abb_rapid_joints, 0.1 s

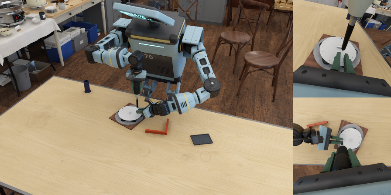R joints 112 12 -81 100 -91 99 -107, 429 11 232, 0 0 -100, 26 -97 0, 38. L joints 84 38 -90 94 -51 44 -83, 426 21 64, -22 -85 -48, -97 26 -1, 12. Torso joints 429. Base. Camera 1605 540 1090, -76 -30 -58, -37 93 0
T_ROB_R: MoveAbsJ [111.6,11.6,-80.8,100.0,-91.0,99.2,-107.0], vmax, fine, tool0;
T_ROB_R: g_MoveTo 37.8;
T_ROB_L: MoveAbsJ [84.1,38.1,-89.5,93.8,-50.8,44.0,-83.2], vmax, fine, tool0;
T_ROB_L: g_MoveTo 11.8;
Set_torso [428.9];
Set_base [0.0,0.0,0.0];

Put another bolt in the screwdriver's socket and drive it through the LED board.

T_ROB_R: MoveAbsJ [110.9,13.5,-81.4,97.6,-92.3,98.5,-111.3], vmax, fine, tool0;
T_ROB_R: g_MoveTo 20.1;
T_ROB_L: MoveAbsJ [83.5,36.6,-90.5,92.8,-52.4,42.8,-82.8], vmax, fine, tool0;
